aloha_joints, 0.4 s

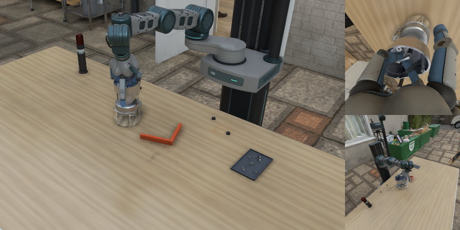R joints 73 -70 69 23 -40 110 95, 554 -191 166, -32 -20 -92, 53 -85 0, 6, tips 0 -13 157, 101 0 154, 0 12 156, -101 0 154. Torso joints 575. Base. Camera 1530 743 888, -68 -49 -54, -60 80 3
[1.275, -1.224, 1.212, 0.409, -0.693, 1.925, 1.654, 0.04, 0.000, -0.013, 0.157, 0.101, 0.000, 0.154, 0.000, 0.012, 0.156, -0.101, 0.000, 0.154, 0.575, 0.000, 0.000, 0.000]

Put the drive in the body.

[1.260, -1.213, 1.187, 0.423, -0.675, 1.935, 1.640, 0.10, 0.000, -0.018, 0.159, 0.100, 0.000, 0.153, 0.000, 0.018, 0.159, -0.100, 0.000, 0.153, 0.575, 0.000, 0.000, 0.000]
